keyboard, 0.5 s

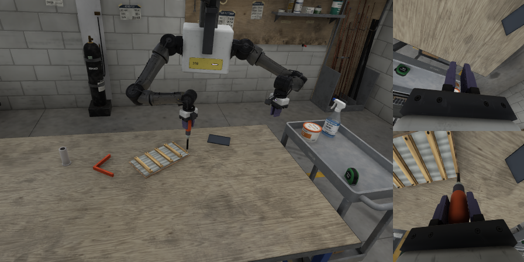R 2 762 1244, 1 100 -1, 73 0 68, 35. L 470 635 1211, 0 100 0, -49 0 87, 14. Base. Camera 969, 4 54 84, 100 -6 0

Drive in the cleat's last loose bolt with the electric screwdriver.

R> a4 f8 s3 x35
